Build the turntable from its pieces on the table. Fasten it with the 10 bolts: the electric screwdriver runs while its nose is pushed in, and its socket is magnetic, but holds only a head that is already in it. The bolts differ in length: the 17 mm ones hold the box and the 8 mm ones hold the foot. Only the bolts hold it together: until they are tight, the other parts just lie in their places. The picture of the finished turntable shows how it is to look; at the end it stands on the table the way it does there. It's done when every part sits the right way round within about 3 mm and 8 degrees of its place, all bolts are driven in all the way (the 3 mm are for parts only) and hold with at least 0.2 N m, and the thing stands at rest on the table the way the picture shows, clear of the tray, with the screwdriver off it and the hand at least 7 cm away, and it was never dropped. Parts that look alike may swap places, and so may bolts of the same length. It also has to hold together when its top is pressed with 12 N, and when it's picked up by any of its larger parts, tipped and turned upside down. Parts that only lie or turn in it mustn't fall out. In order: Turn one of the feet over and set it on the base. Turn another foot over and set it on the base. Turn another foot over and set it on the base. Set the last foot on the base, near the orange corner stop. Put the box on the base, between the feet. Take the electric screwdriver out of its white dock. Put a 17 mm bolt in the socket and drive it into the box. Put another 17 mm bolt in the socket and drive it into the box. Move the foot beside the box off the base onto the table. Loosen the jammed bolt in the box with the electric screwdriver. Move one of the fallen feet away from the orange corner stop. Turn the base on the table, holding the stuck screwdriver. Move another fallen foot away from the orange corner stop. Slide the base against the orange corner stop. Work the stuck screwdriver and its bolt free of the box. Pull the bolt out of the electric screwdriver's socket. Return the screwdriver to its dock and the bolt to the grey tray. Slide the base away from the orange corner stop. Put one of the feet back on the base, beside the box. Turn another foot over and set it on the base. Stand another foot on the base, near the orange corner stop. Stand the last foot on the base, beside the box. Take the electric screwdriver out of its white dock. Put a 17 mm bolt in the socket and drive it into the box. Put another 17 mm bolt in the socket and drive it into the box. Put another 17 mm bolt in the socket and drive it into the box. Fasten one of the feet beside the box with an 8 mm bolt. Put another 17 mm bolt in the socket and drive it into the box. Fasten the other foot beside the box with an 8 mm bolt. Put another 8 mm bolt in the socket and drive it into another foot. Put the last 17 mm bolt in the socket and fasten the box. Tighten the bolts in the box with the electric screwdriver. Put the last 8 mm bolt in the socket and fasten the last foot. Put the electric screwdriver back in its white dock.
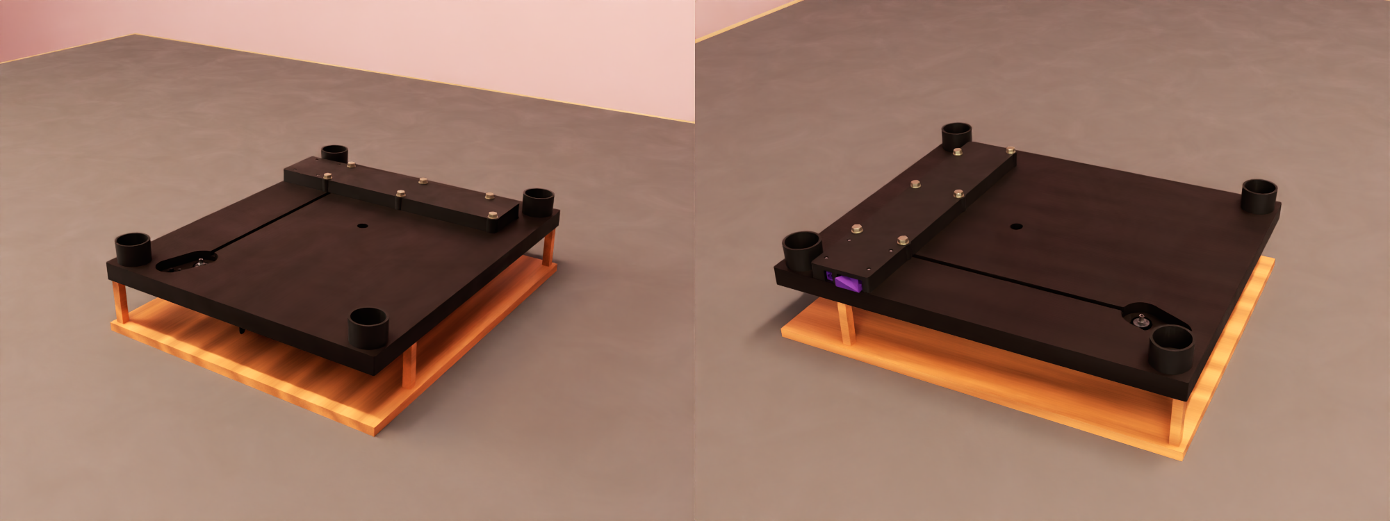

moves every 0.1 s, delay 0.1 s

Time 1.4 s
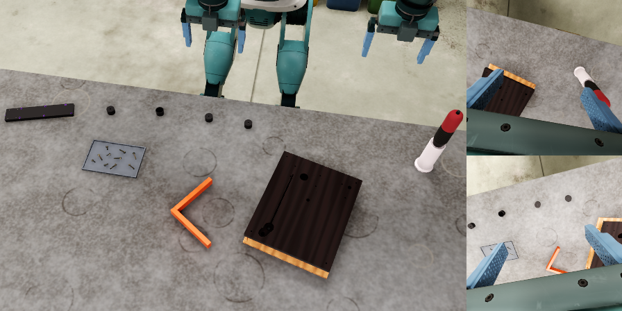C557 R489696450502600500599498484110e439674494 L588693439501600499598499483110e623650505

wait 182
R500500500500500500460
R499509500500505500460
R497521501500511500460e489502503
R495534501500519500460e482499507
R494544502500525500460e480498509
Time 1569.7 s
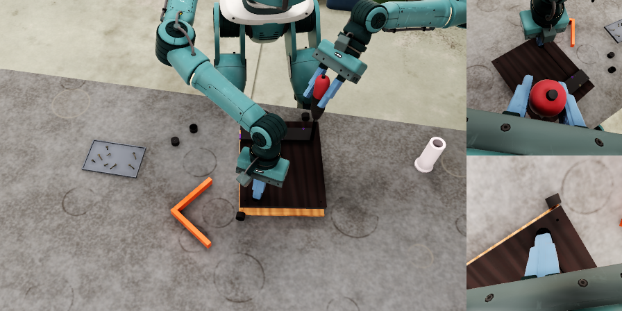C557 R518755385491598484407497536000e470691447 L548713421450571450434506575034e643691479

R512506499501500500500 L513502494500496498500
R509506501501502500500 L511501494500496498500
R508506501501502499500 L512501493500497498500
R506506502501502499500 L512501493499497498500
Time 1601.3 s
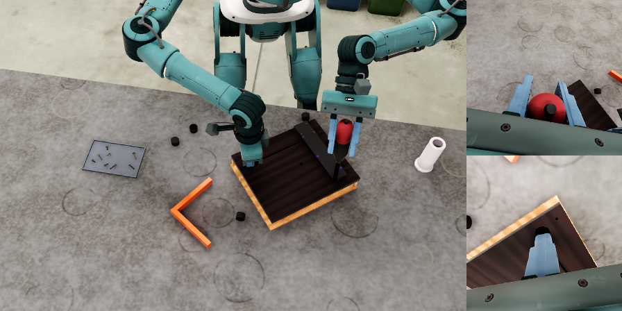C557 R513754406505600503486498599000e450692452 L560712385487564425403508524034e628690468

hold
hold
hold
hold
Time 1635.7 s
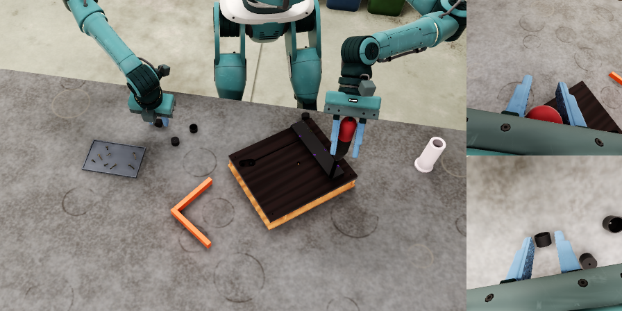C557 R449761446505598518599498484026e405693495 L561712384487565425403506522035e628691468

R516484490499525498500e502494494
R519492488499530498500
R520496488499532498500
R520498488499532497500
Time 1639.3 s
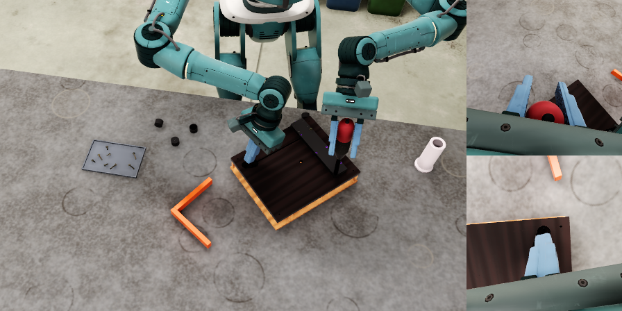C557 R513751407475595483436497577000e456694450 L560712384488566426403509524034e627690468

hold
hold
hold
R500500500 L498500502
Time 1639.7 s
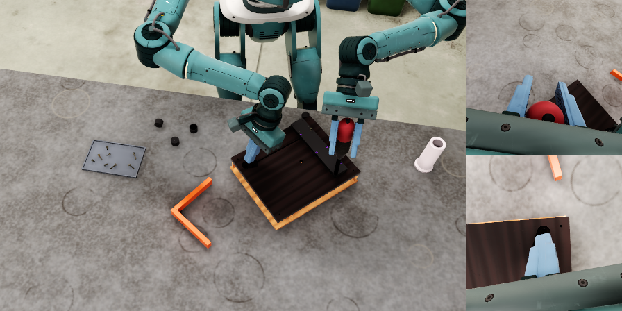C557 R513751407475595483436497576000e456694450 L560712384488566426403509524034e627690468

hold
hold
hold
hold
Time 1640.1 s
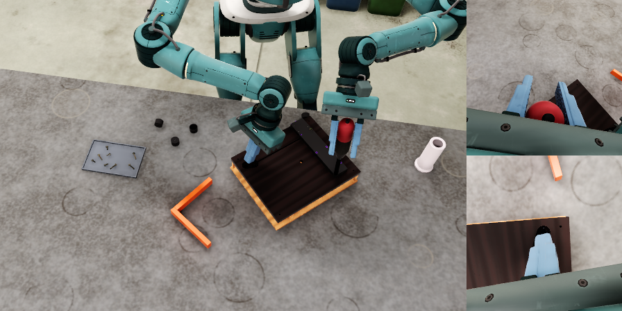C557 R513751407475595483436497576000e456694450 L560712384488566426403509524034e627690468

hold
hold
hold
hold
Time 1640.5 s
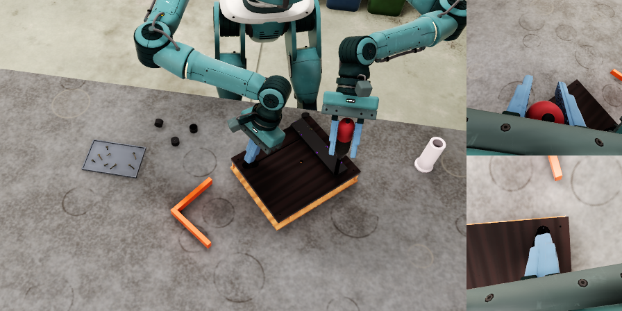C557 R513751407475595483435497576000e456694450 L560712384488566426403509524034e627690468

hold
hold
hold
hold
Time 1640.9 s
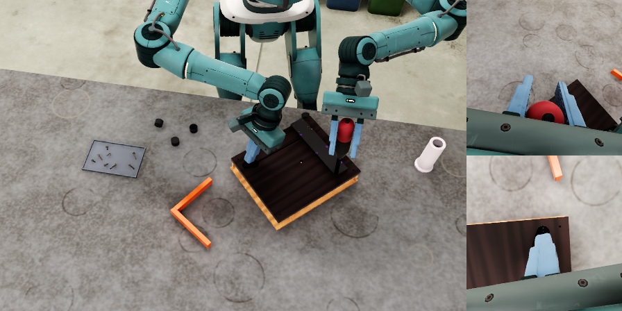C557 R513751407475595483435497576000e456694450 L560712384488566426403509524034e627690468

hold
hold
hold
R501503499499499500500
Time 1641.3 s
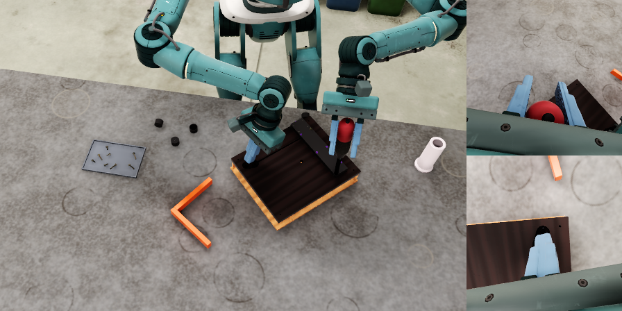C557 R513751407475595483435497576000e456694450 L560712384488566426403509524034e627690468

R502507498499497500500
R502509498499497501500
R501508498499498501500
R501506499
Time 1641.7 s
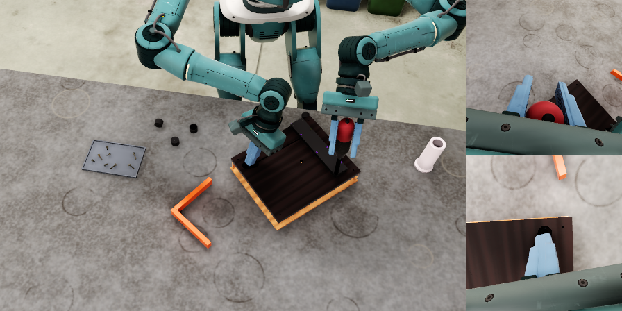C557 R513753406475595481433497574000e457696450 L560712384488566426403509524034e627690468

R501507500
R501508500
R501510500
hold
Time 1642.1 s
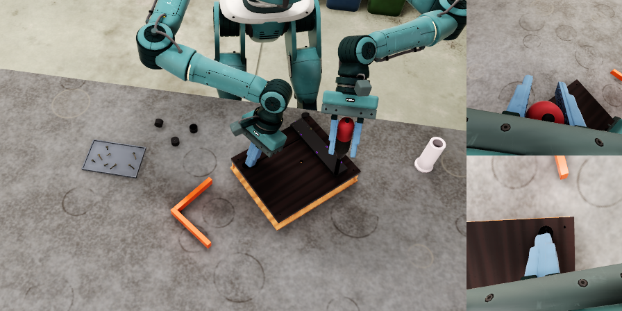C557 R513754406474595480433497574000e457696450 L560712385488565425403509524034e627690468

hold
hold
hold
hold
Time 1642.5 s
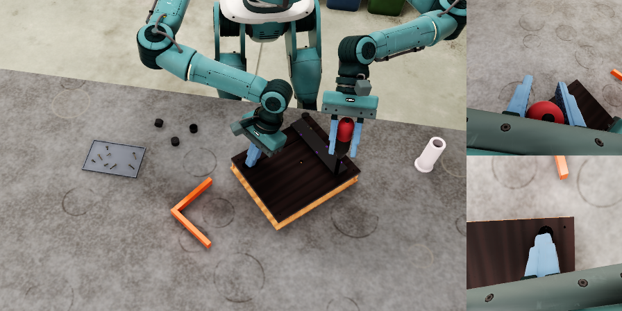C557 R513754406474595480433497574000e458696450 L560712385488565425403509524034e627690468

L498501500
hold
hold
hold
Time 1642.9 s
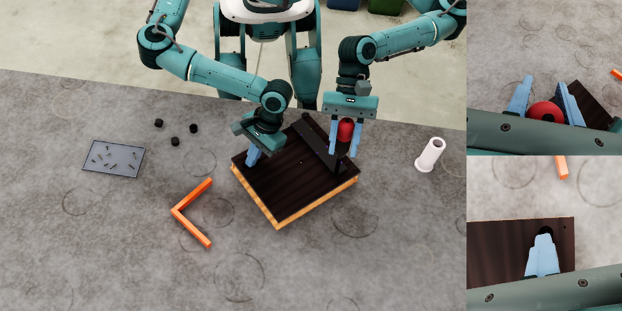C557 R513754406474594480433497574000e458696450 L560712385488566425403509524034e627690468

hold
hold
hold
hold
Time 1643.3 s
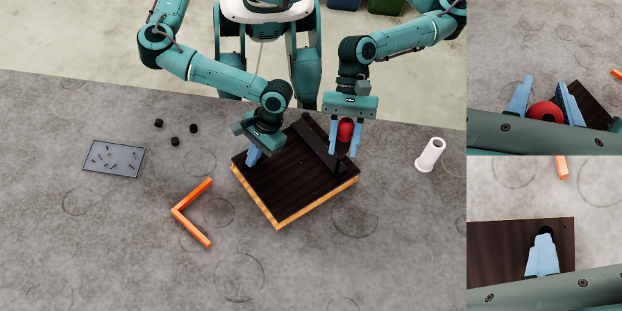C557 R513754406474594480433497574000e458696450 L560712385488565425403509524034e627690468

hold
hold
L498501501
hold
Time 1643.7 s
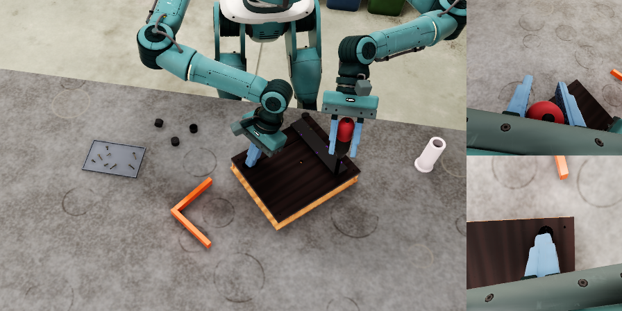C557 R513754406474594480433497574000e458696450 L560712385488565425403509524034e627690468

hold
hold
hold
hold
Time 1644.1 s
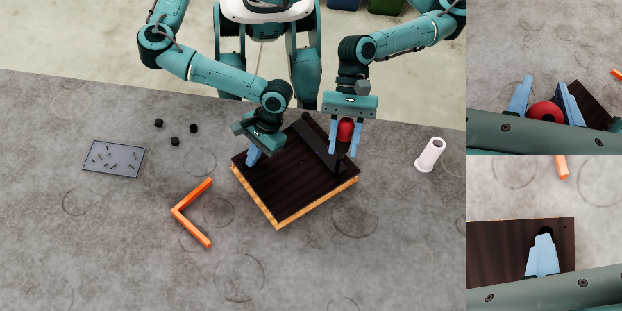C557 R513754406474594480433497574000e458696450 L560712385488565425403509524034e627690468

hold
hold
hold
hold
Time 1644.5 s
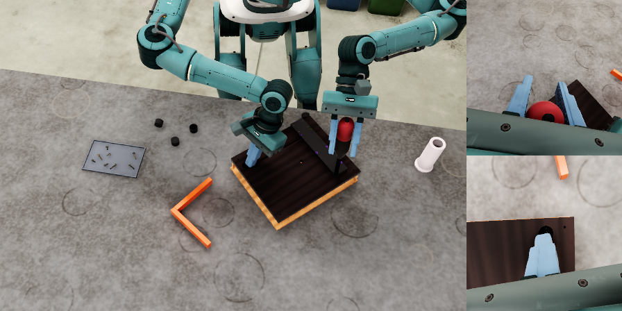C557 R513754406474594480433497574000e458696450 L560712385488565425403509524034e627690468

L498501500
hold
hold
hold
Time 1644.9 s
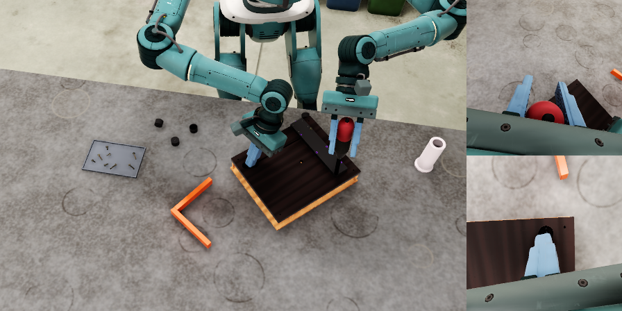C557 R513754406474594480433497574000e458696450 L560712385488565425403509524034e627690468

hold
hold
hold
hold
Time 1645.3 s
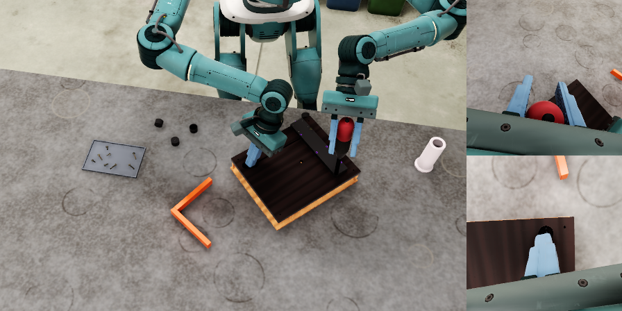C557 R513754406474594480433497574000e458696450 L560712385488565425403509524034e627690468

hold
hold
hold
hold
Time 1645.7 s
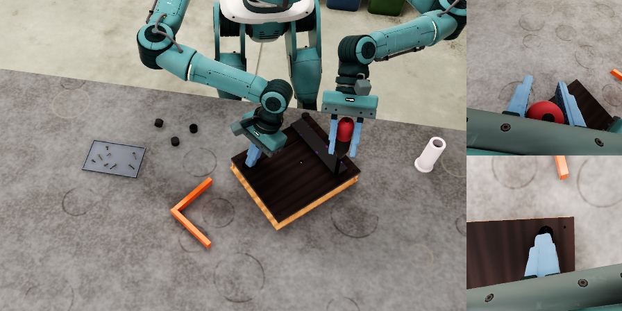C557 R513754406474594480433497574000e458696450 L560712385488565425403509524034e627690468

hold
hold
hold
hold
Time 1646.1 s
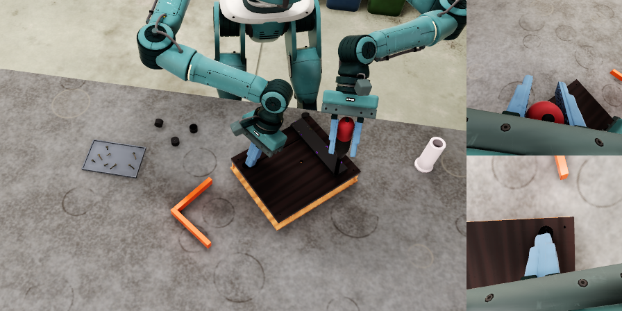C557 R513754406474594480433497574000e458696450 L560712385488565425403509524034e627690468

hold
hold
hold
hold
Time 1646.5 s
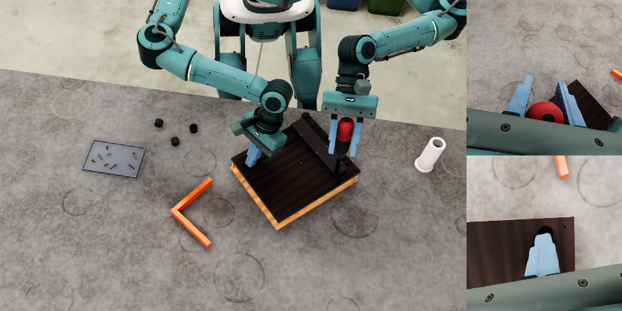C557 R513754406474594480433497574000e458696450 L560712385488565425403509524034e627690468

hold
hold
hold
hold
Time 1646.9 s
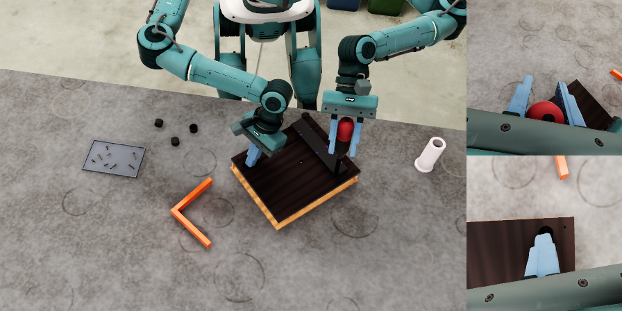C557 R513754406474594480433497574000e458696450 L560712385488565425403509524034e627690468

hold
hold
hold
hold
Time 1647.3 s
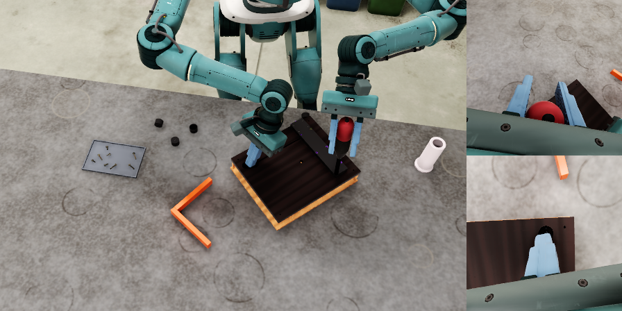C557 R513754406474594480433497574000e458696450 L560712385488565425403509524034e627690468

hold
hold
hold
hold
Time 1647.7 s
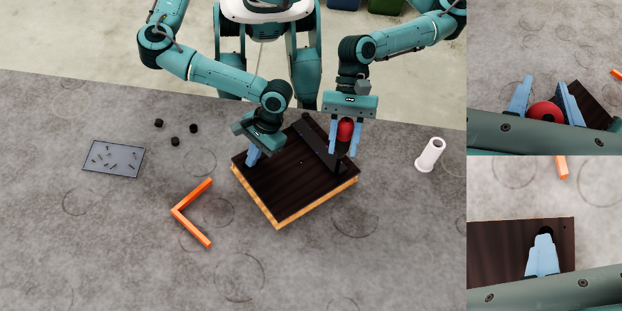C557 R513754406474594480433497574000e458696450 L560712385488565425403509524034e627690468

hold
L499501499
R501509500 L499501498
R501508501 L500501497500500500500
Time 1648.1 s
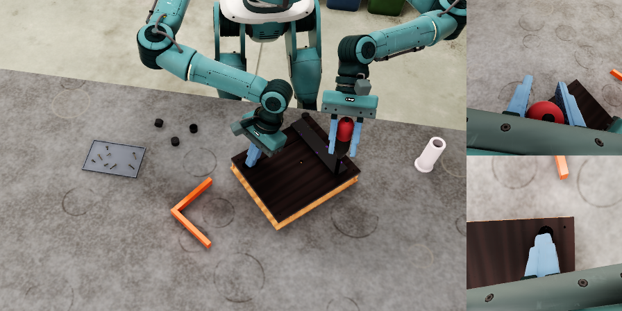C557 R513754406474594480433497574000e458696450 L560712385488565425403509524034e627690468

R501507501 L501500497500500501500
R501506501 L501500498500500501500
hold
hold
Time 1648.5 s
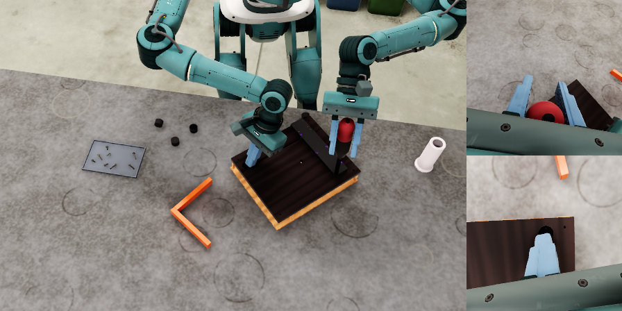C557 R513754406474595480433497574000e457696450 L560712384487566426403508524034e627690468

hold
hold
hold
hold
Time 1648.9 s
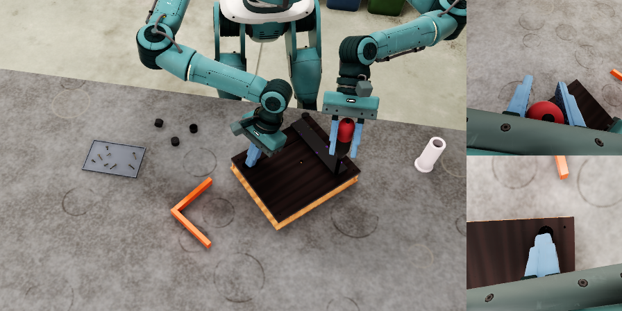C557 R513754406474595480433498574000e457696450 L560712384487566426403508524034e627690468

L500501498
hold
hold
hold
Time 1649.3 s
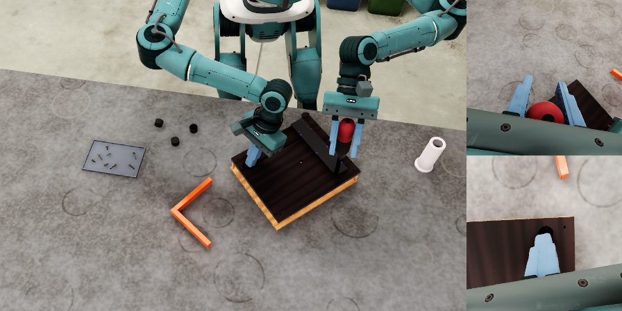C557 R513754406474595480433498574000e457696450 L560712384487566426403508524034e627690468

L500500499
hold
hold
hold
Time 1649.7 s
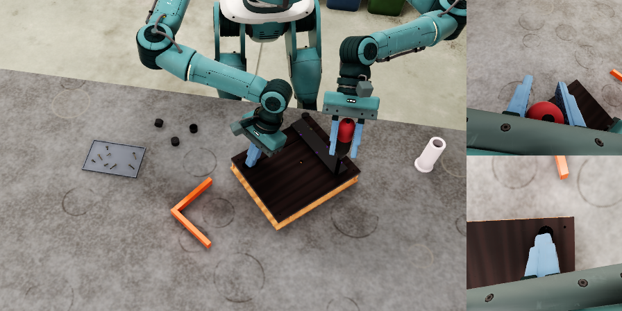C557 R513754406474595480433498574000e457696450 L560712384487566426403508524034e627690468

hold
hold
hold
hold
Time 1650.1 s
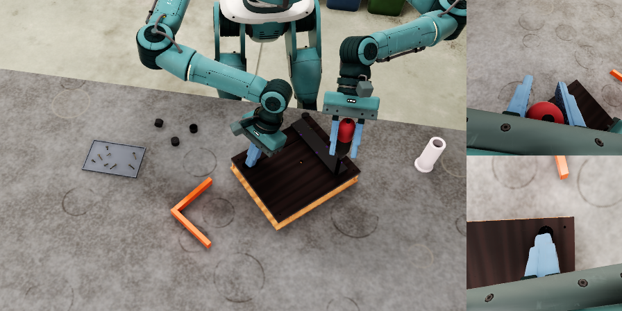C557 R513754406474595480433498574000e457696450 L560712384487566426403508524034e627690468

hold
hold
hold
L500502499500500500516
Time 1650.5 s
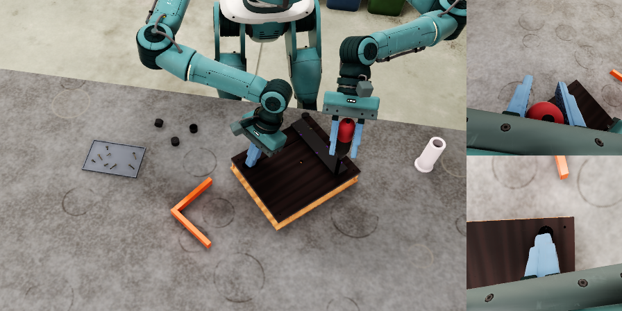C557 R513754406474595480433498574000e457696450 L560712384487566426403508524034e627690468

hold
hold
hold
hold
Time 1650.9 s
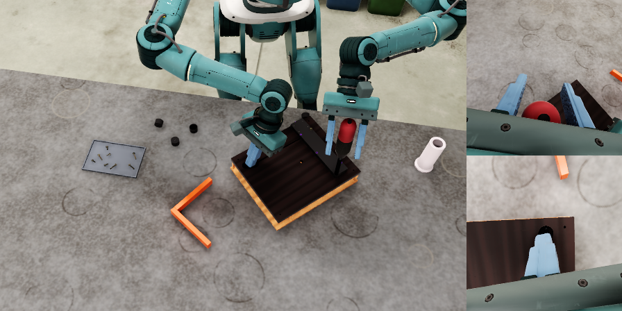C557 R513754406474595480433498574000e457696450 L560712384487566426403508524050e627690468

hold
hold
hold
hold
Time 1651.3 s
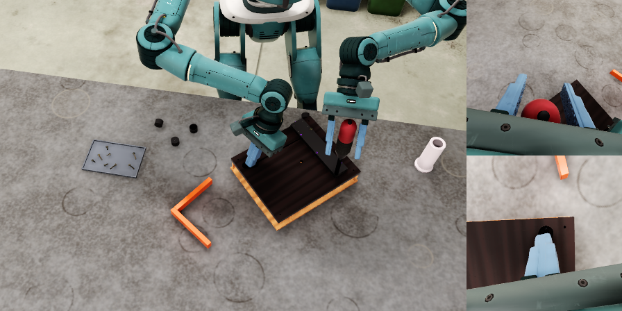C557 R513754406474595480433498574000e457696450 L560712384487566426403508524050e627690468

hold
hold
hold
hold
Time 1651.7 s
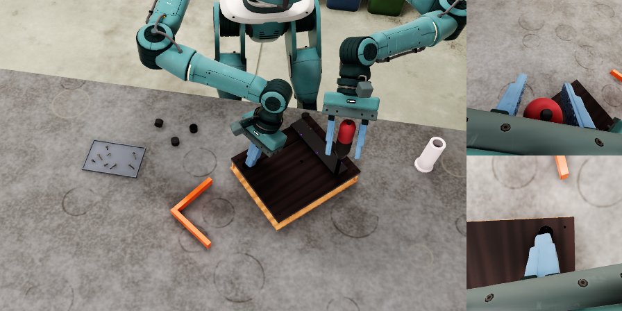C557 R513754406474595480433498574000e457696450 L560712384487566426403508524050e627690468

hold
hold
hold
hold
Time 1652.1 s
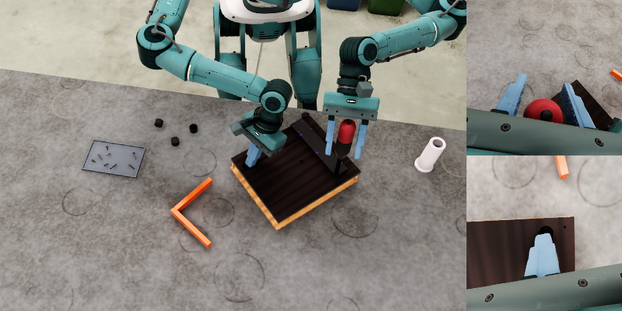C557 R513754406474595480433498574000e457696450 L560712384487566426403508524050e627690468

hold
hold
hold
hold
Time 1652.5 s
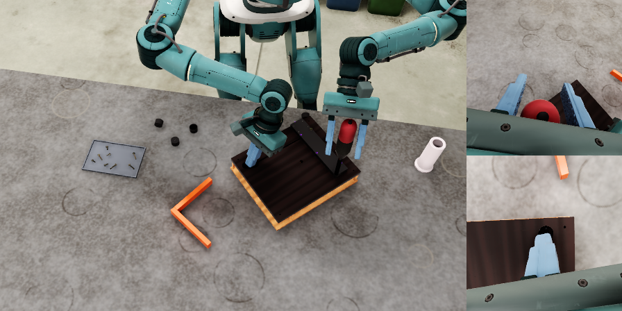C557 R513754406474595480433498574000e457696450 L560712384487566426403508524050e627690468

hold
hold
hold
hold
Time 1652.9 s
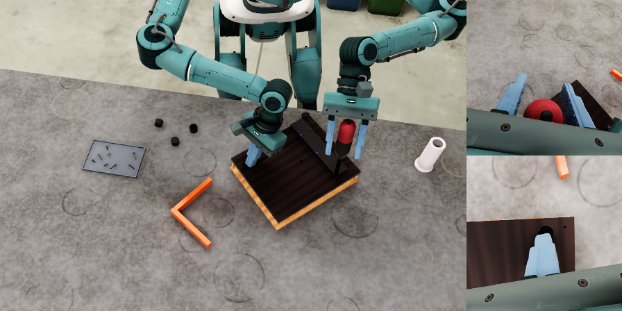C557 R513754406474595480433498574000e457696450 L560712384487566426403508524050e627690468

hold
hold
hold
hold
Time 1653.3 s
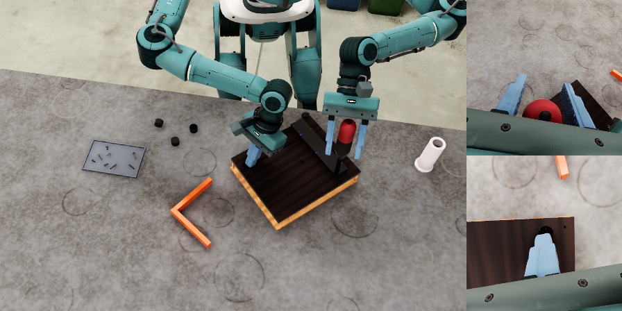C557 R513754406474595480433498574000e457696450 L560712384487566426403508524050e627690468

hold
hold
hold
hold
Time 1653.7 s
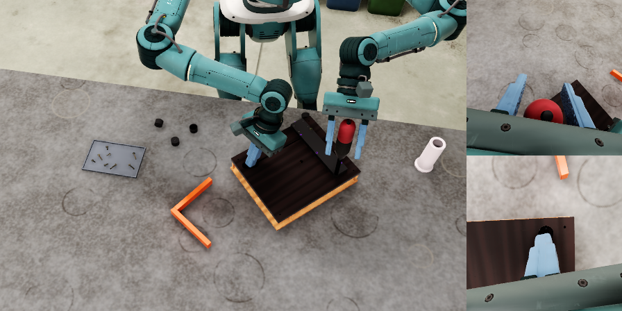C557 R513754406474595480433498574000e457696450 L560712384487566426403508524050e627690468

hold
hold
hold
hold
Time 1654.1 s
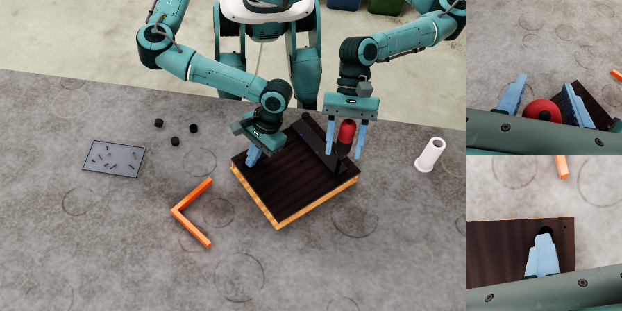C557 R513754406474595480433498574000e457696450 L560712384487566426403508524050e627690468

hold
hold
hold
hold
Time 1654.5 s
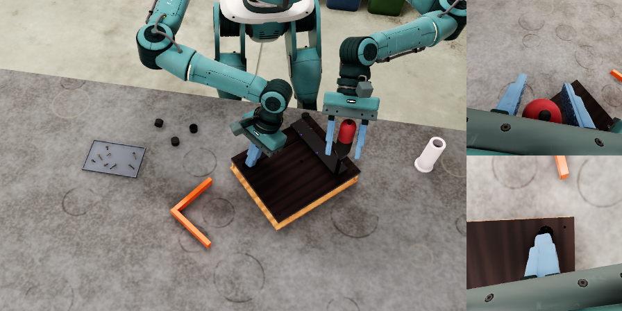C557 R513754406474595480433498574000e457696450 L560712384487566426403508524050e627690468

hold
hold
hold
hold
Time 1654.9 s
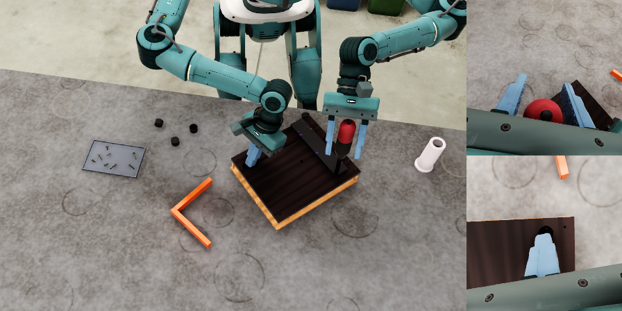C557 R513754406474595480433498574000e457696450 L560712384487566426403508524050e627690468

hold
hold
hold
hold
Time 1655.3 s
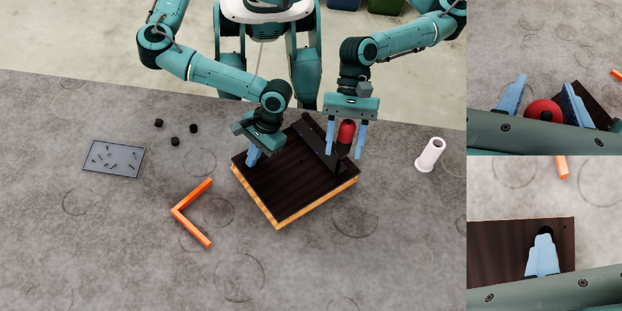C557 R513754406474595480433498574000e457696450 L560712384487566426403508524050e627690468

hold
hold
hold
L500500501
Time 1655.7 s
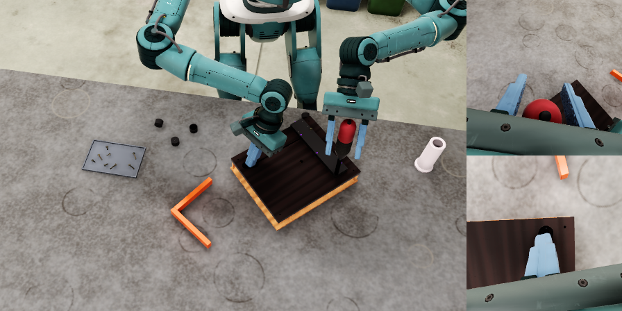C557 R513754406474595480433498574000e457696450 L560712384487566426403508524050e627690468

L502501506499499501500
L504501510498499502500
L504502511498499501500
L503501510499499501500
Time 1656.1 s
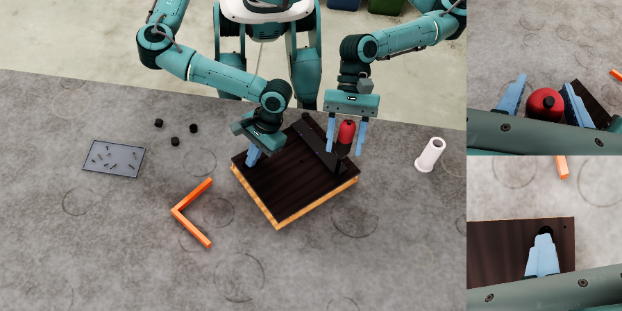C557 R513754406474595480433498574000e457696450 L561712387487564425403507523050e630691469

L502501505
hold
hold
hold
